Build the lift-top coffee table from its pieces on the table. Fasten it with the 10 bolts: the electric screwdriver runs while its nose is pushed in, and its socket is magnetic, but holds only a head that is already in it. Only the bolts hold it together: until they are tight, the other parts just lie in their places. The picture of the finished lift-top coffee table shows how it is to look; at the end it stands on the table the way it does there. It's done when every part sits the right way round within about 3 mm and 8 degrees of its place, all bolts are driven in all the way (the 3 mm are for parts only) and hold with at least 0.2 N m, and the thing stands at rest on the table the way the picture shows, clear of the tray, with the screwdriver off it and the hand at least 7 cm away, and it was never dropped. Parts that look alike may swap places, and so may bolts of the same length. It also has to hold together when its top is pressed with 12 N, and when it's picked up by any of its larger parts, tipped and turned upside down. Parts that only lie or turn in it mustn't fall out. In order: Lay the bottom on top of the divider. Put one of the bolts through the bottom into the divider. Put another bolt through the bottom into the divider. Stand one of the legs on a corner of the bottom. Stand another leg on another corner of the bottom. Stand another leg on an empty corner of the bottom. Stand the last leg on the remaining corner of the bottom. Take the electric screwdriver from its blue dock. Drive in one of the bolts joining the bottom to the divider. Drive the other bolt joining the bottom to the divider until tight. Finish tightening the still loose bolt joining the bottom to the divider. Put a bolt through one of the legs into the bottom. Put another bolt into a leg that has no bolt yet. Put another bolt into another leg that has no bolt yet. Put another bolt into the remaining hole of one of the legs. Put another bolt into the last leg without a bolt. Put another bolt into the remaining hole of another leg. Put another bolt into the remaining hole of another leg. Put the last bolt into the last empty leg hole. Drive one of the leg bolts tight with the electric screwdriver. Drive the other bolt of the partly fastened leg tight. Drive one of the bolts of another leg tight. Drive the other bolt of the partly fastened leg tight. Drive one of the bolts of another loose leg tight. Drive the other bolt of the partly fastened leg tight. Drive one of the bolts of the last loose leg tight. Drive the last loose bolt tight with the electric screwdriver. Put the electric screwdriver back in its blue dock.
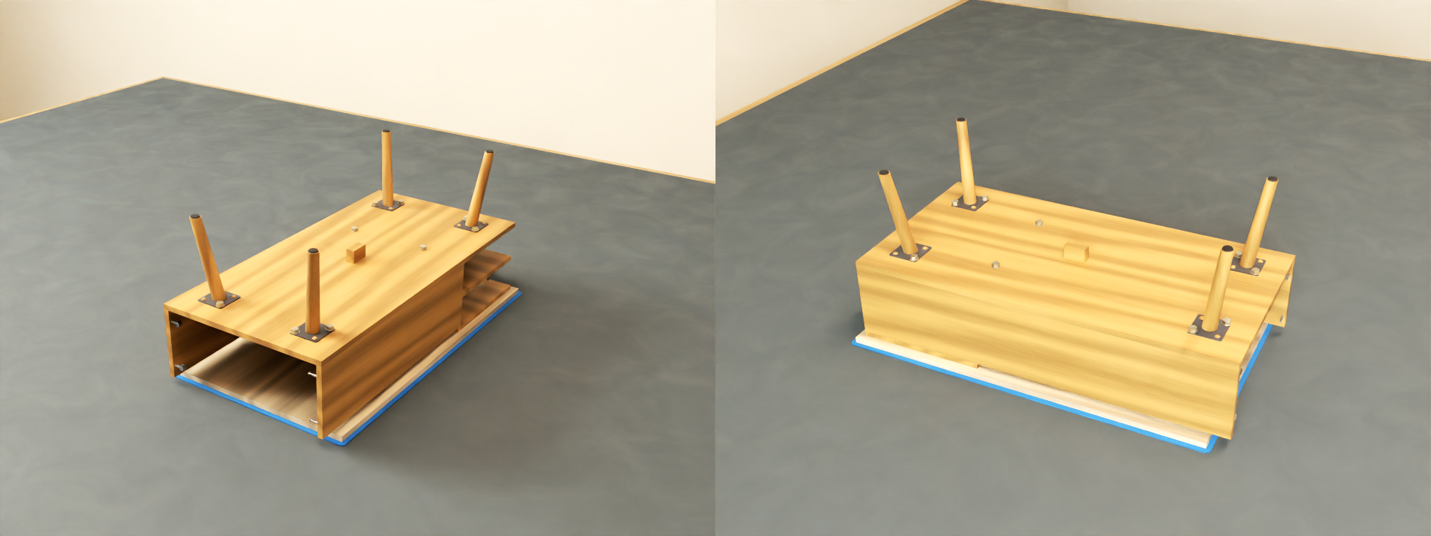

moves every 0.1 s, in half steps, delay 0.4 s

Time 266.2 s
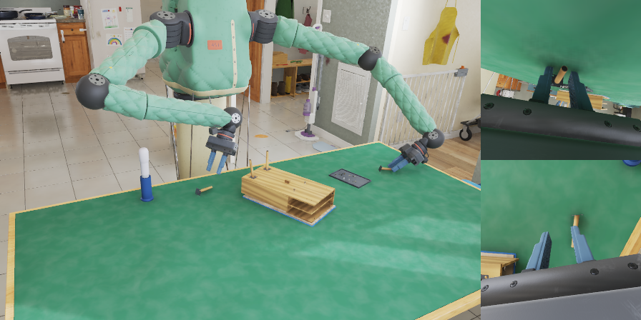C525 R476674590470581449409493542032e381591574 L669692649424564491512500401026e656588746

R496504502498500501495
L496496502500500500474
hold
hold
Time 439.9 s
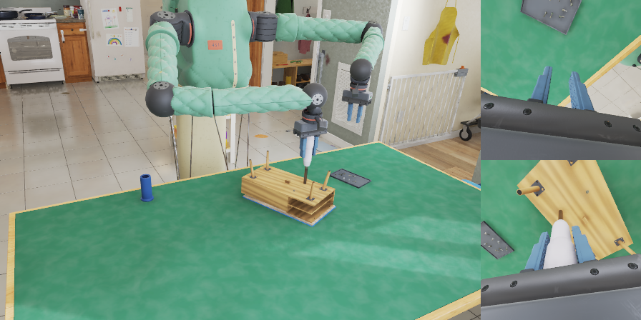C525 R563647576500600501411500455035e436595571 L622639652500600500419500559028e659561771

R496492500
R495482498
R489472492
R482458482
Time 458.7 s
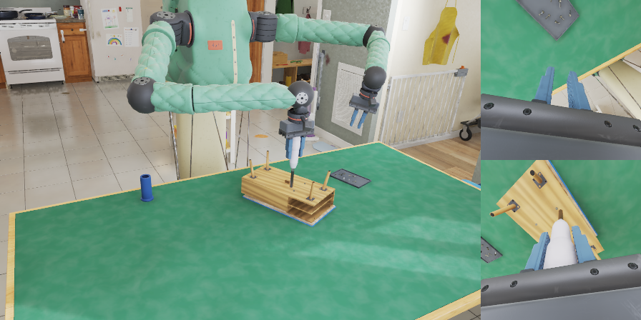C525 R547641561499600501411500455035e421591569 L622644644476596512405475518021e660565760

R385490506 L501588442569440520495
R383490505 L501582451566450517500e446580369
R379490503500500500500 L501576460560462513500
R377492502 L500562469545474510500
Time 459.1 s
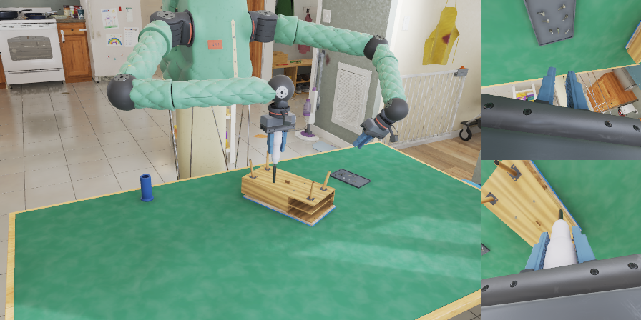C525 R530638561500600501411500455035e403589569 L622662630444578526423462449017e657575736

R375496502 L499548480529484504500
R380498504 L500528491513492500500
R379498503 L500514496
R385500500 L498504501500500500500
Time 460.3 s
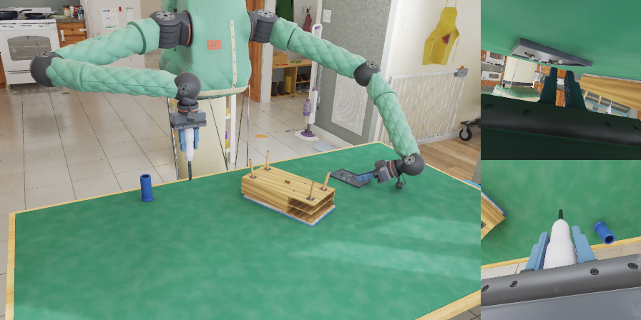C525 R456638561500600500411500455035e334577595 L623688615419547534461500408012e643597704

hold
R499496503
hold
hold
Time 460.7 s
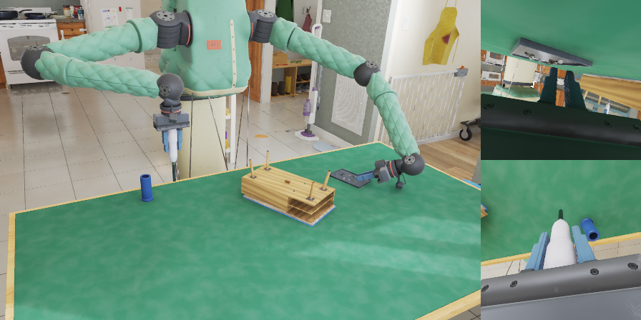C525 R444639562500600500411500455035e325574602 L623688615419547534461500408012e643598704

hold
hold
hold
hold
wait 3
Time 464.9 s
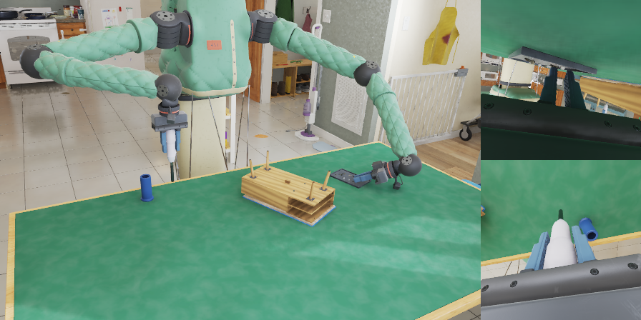C525 R443640562500600500411500455035e324573603 L621690617418547532463500407012e644598706

L499498503500500500488
hold
hold
hold
hold
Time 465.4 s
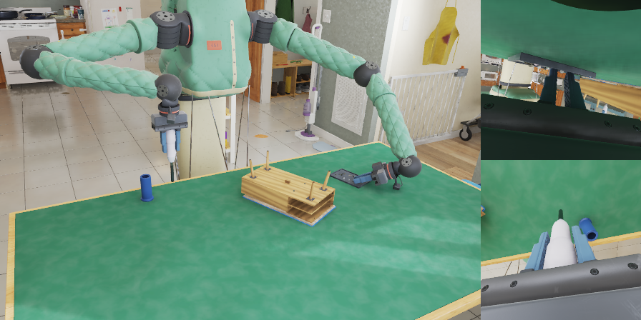C525 R443640562500600500411500455035e324574603 L621691617418547532463500407012e643599706

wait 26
L501492502
L501486502497500499500
L496474497492502497500
L488462494484504494500
L481452487472510487500e516462510
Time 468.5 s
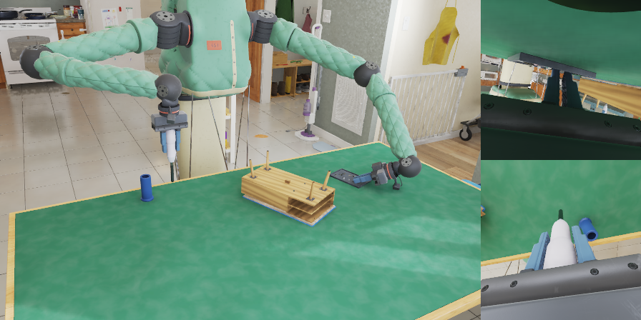C525 R443640562500600500411500455035e324574603 L621691617418547532463500407006e643599706

L470448479461516479500
L458448463450522471500
L445452451442528466500
L435458438439534461500e505454487
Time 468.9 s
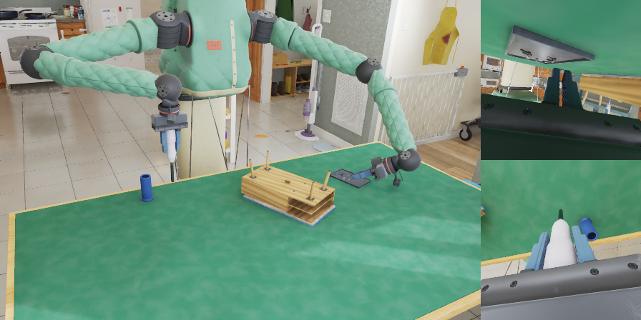C525 R443640562500600500411500455035e324574603 L619684615422555529460491409006e647592710

L425462432439540456500
L423466428443542454500
L422470426445544451500e484462439
Re509502491 L424474425454544451500
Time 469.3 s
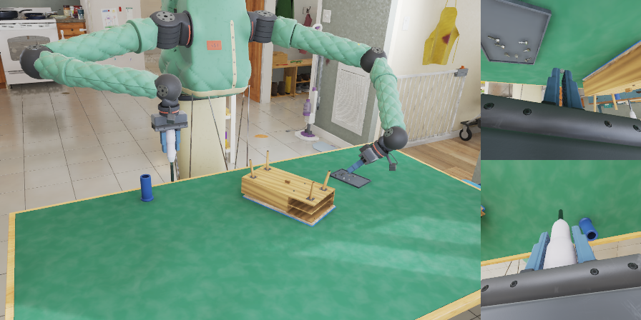C525 R443639562500600500411500455035e324574603 L608675605444581516438471427006e651581713

L423480428461542452500
L432488433468536457500
L446500444476528465500
L462504454484520476500
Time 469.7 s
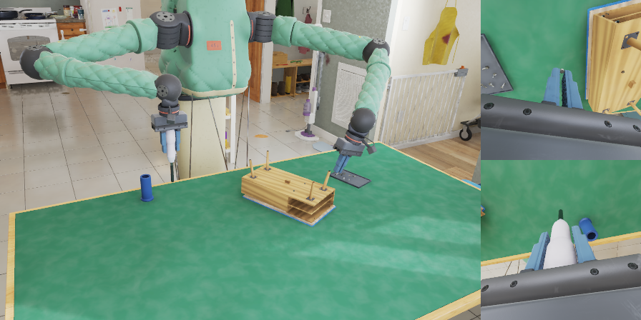C525 R443640562500600500411500455035e324574603 L594669591473596496413474459006e650574707

L474510468491510486500
L484512481497504493500
L493506490
L498502496
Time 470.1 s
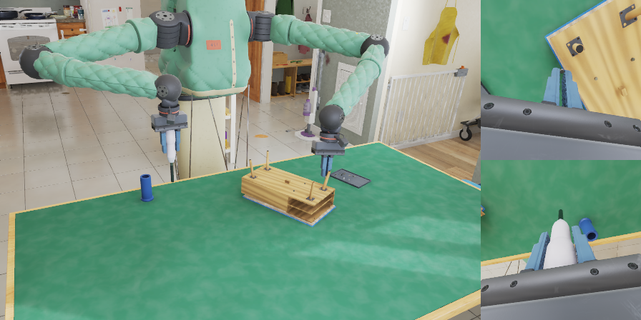C525 R443640562500600500411500455035e324573603 L579668575500598479401497487006e642568688

hold
L499498503
hold
hold
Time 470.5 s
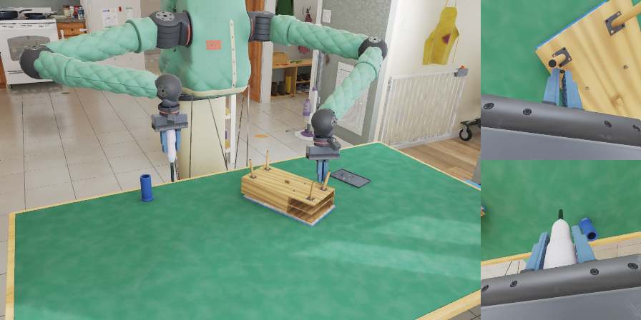C525 R443640562500600500411500455035e324573603 L577670572503597478401500489006e639569684

hold
hold
hold
hold
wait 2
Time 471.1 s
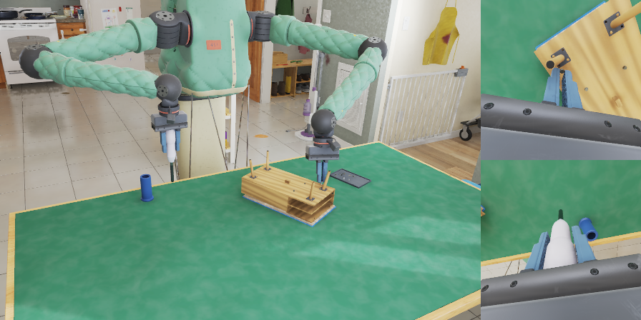C525 R443640562500600500411500455035e324573603 L577670572502597478401500489006e639570684

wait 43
L503500501
L504504498
L504506498
L502504499
L503502501
L504500500
L504498503e493502490
L503498505
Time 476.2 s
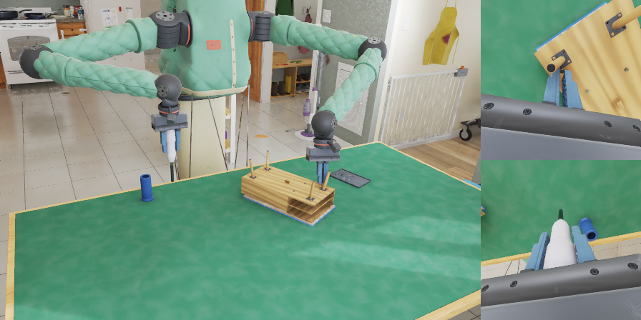C525 R443640562500600500411500455035e324573603 L577672571502597478401500489006e639571683

hold
L498498505
L496498502
hold
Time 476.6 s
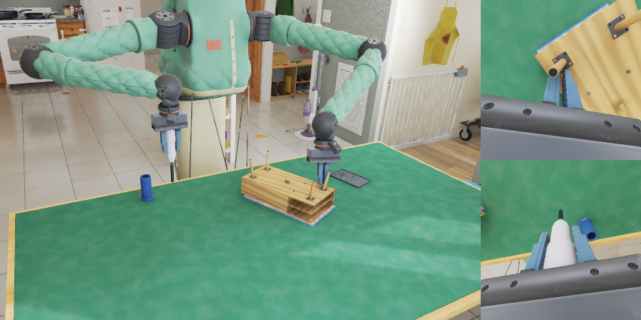C525 R443640562500600500411500455035e324573603 L578672571502597478401500489006e638570683

L500500500
L503500501
hold
L504502503
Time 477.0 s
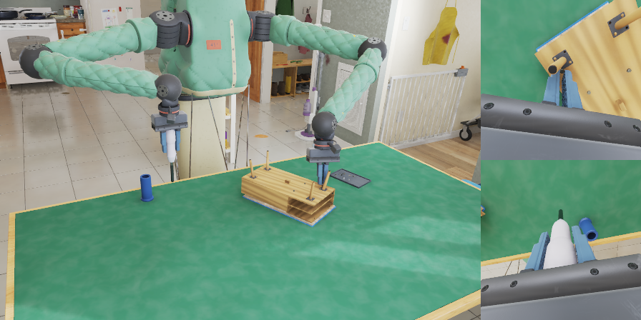C525 R443640562500600500411500455035e324573603 L578672571502597478401500489006e638570683

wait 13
L502500504
hold
L503500505
hold
L501500506
L500500504
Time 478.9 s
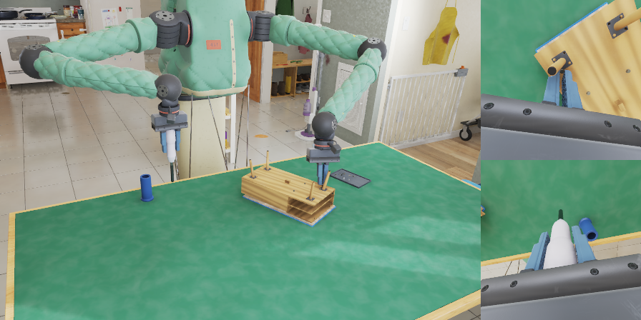C525 R443640562500600500411500455035e324573603 L578672571502597478401500489006e638570683

L499500503500500500500
L500500500
L502500499
L504500500
L504500503
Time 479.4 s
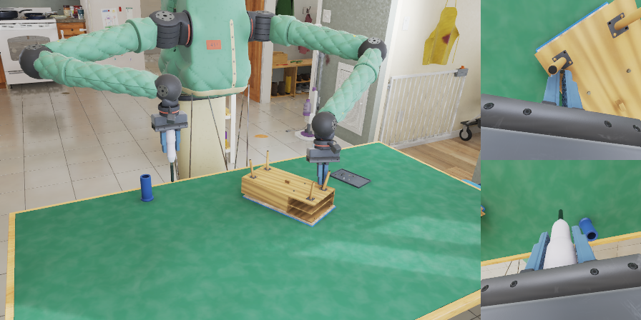C525 R443640562500600500411500455035e324573603 L578672571503597477401500489006e639570683

L503500505
hold
L498496505
hold
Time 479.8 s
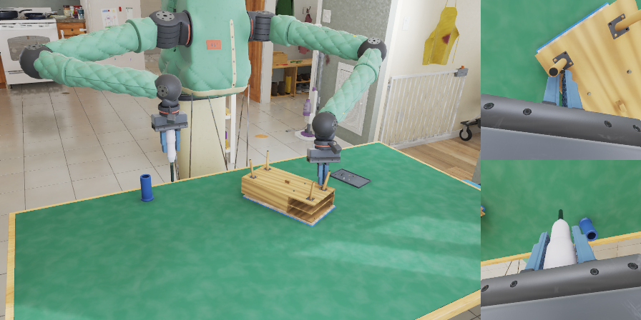C525 R443640562500600500411500455035e324573603 L578673571502597478401500489006e638571683

L499498503
hold
L501498502
hold
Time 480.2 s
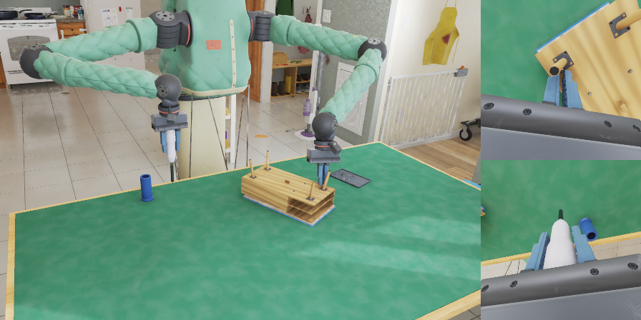C525 R443640562500600500411500455035e324573603 L578673571502597477401500489006e639571684

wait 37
L499500503
L499504503
L501504502
L501502502
L501500502
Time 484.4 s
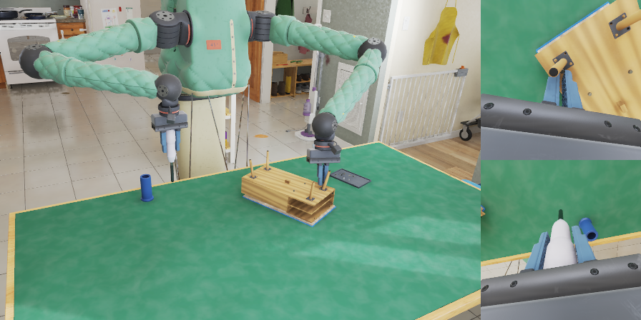C525 R443640562500600500411500455035e324573603 L578673571502597477401500489006e639571683

L501500502500500500514
L501500502500500500511
hold
hold
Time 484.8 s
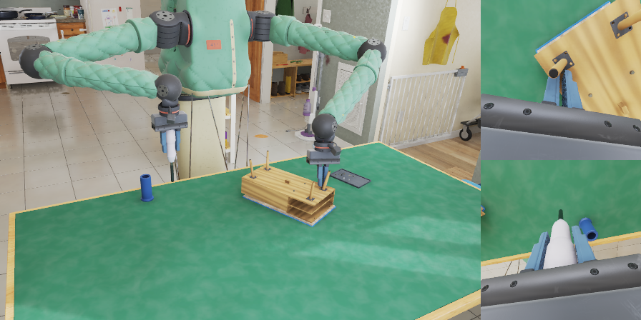C525 R443640562500600500411500455035e324573603 L578674571502597478401500489006e638571683

L500498504
L499494507
L500488509
L501478515501500502500
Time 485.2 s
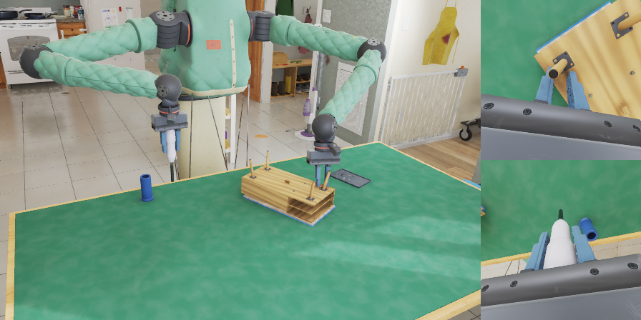C525 R443640562500600500411500455035e324573603 L578674571503597478401500489017e638572683

L505474524503496505500e507490510
L511472537506490513500
L520476550513484523503
L530484568522474532500
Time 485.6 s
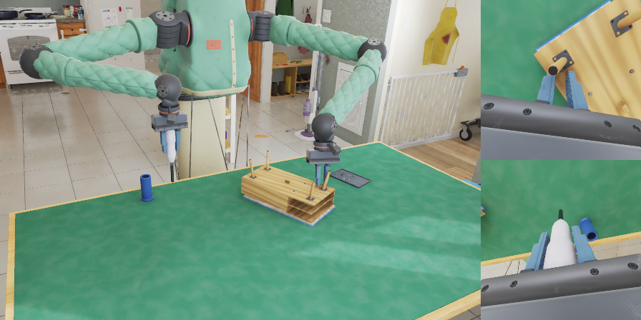C525 R443640562500600500411500455035e324573603 L578674572503597478401500489017e639571684

L542494578528468540495
L550504585534464543500e528530567
L556512589539462544500
L558516588540464543500
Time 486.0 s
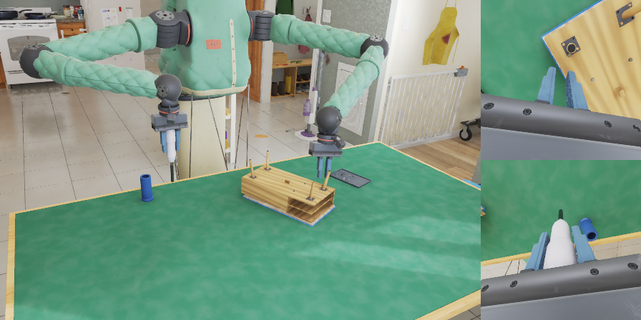C525 R443640562500600500411500455035e324573603 L580669579495598482402492482020e643569691

L560522589544464541500e513540549
L559524585547468537500
L558526583548470535503
L560532584550472531500
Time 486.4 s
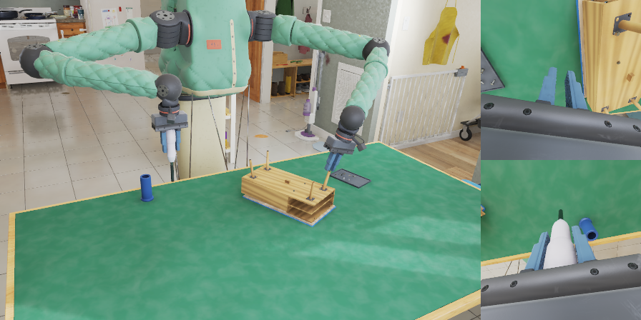C525 R443640562500600500411500455035e324573603 L589669595468595500416472454015e650574707

L560536584552474530494e495540507
L557540577551478529500
L549538565547482524500
L535534550537488518500
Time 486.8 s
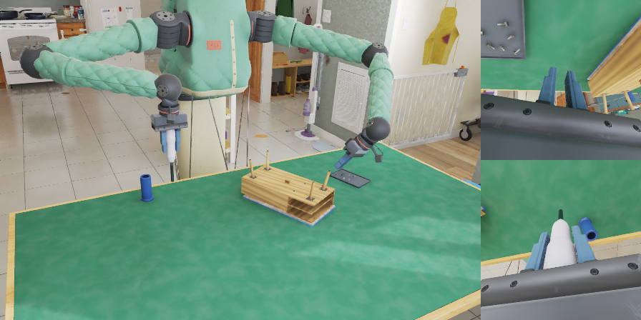C525 R443640562500600500411500455035e324573603 L602675613441579518439472426018e653581719

L523526533523492511500
L511518519512496506500
L505510511
hold
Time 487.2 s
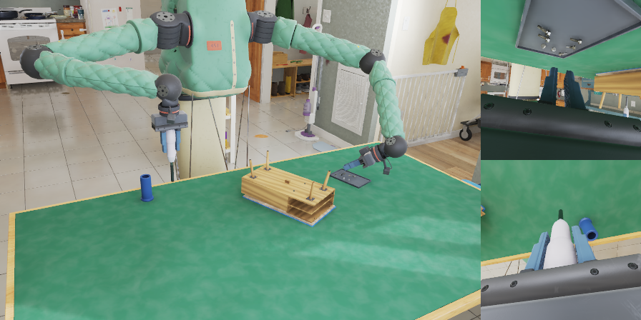C525 R443639562500600500411500455035e324574603 L614683629423555531457491410012e652589722

hold
hold
hold
hold
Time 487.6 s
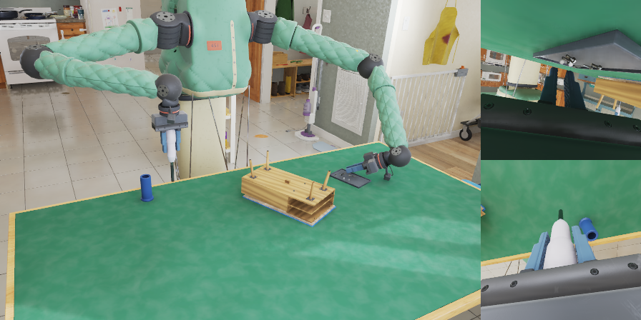C525 R443640562500600500411500455035e324574603 L617688634418547534461499408012e651593722

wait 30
L499498503
L497498504500502500500
L494500505500504500500
L491502504500506500500
L490504507500506500500
L490506507500506500500e490508474
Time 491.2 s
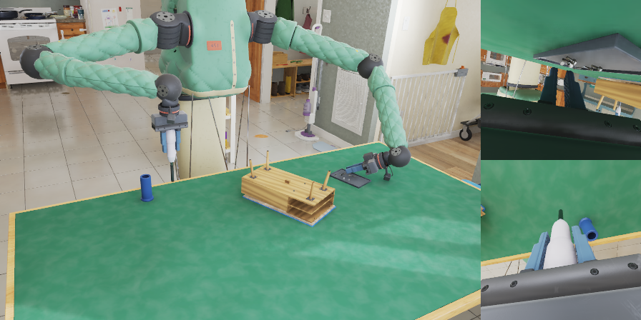C525 R443640562500600500411500455035e324574603 L617688634419547534461499408012e651593722

L492508506
L495506504500502500500
L498506505
L499502503
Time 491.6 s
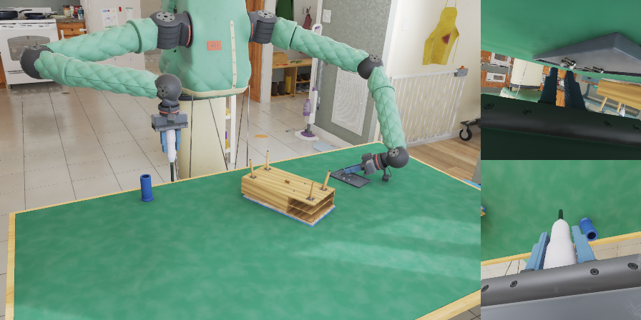C525 R443640562500600500411500455035e324574603 L615689635420547537457500410012e650593720

L501500502
hold
L501498502500500500488
hold
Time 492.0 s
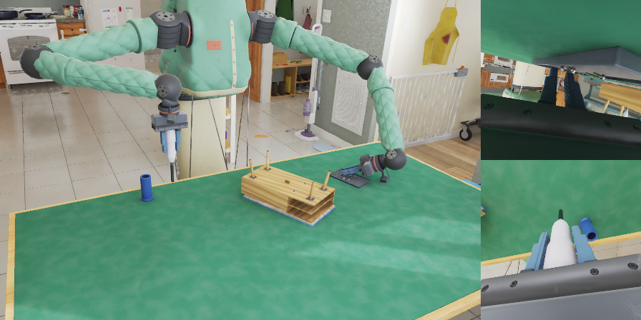C525 R443640562500600500411500455035e324573603 L614691635421547539456500410012e650594719

hold
hold
hold
hold
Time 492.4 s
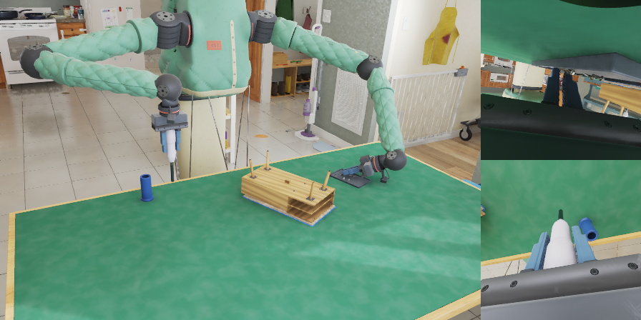C525 R443640562500600500411500455035e324573603 L614691635421547539456500410006e650594719

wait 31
L499496503
L499492503
L499484503498502501500
L496474502489506501500
L488464499479510501500
L475458494461520503500
L463454487447530505500e506482508
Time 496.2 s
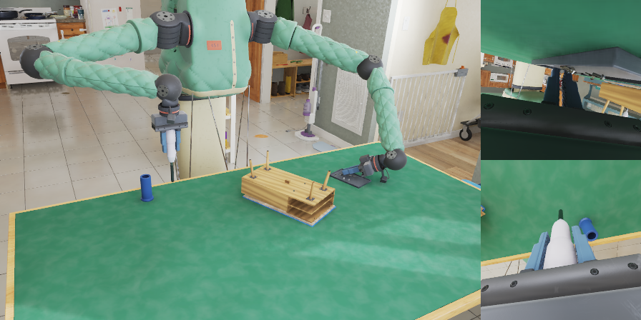C525 R443640562500600500411500455035e324573603 L614690635421547539456500410006e650594719

L447456483435540507500
L432458479426550507500
L417462475420558505500e501492497
L409462468419564501500
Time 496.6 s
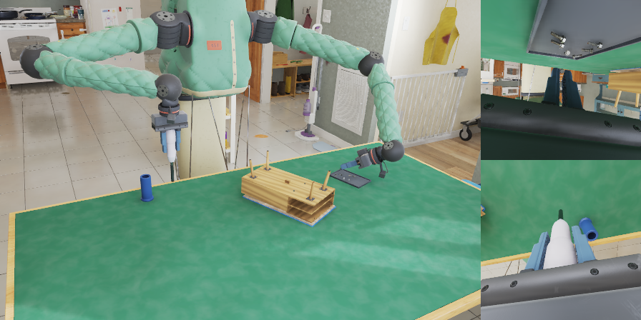C525 R443640562500600500411500455035e324573603 L610683634424554537446481418006e652591723

L401466465420572499500
L399472464423578497500e490504460
L393472463427582495500
L392474461432584493500e482502435
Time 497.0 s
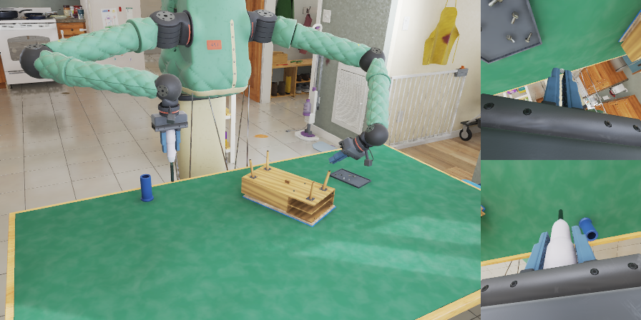C525 R443639562500600500411500455035e324573603 L595675628435570530424445465006e654587727

L395482462439582489500
L398488463446580488500
L404490466454576487500e466502416
L413492471460568486500
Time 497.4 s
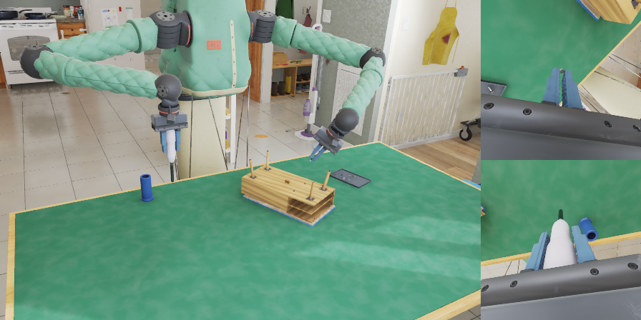C525 R443640562500600500411500455035e324573603 L573669620453586519426450544006e652586721

L417496475469556486500
L427504482480540490500
L442508486488524494500e468508442
L460510490495510498500
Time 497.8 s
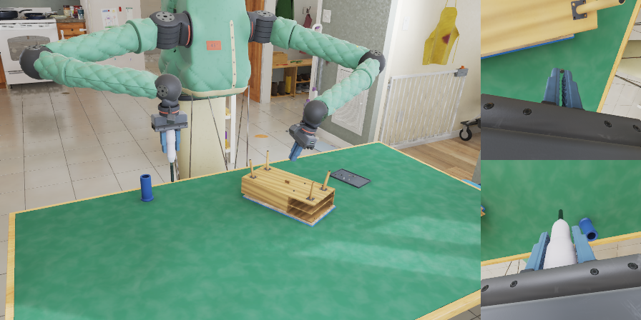C525 R443640562500600500411500455035e324573603 L549667610471596506469485594006e645586702

L478508495497504499500
L488506499
hold
L499498503
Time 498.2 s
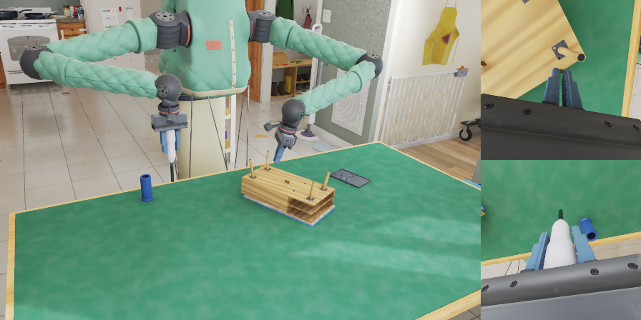C525 R443640562500600500411500455035e324574602 L536669607477597501488496599006e640587691

hold
hold
hold
hold
hold
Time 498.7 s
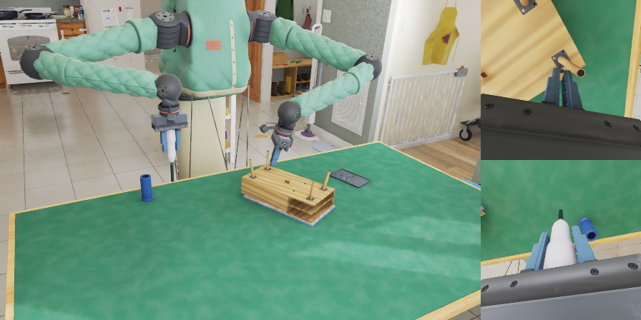C525 R443640562500600500411500455035e324573603 L534670606477597501489496599006e639588689

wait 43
L499502503
L499508503
L499508503
L498506501
L498504501
L498502501
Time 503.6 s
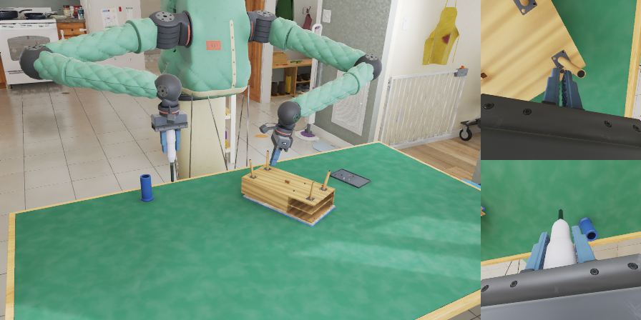C525 R443640562500600500411500455035e324573603 L534670606477597501489496599006e638588689

L503500501
hold
L504498503
L503498505
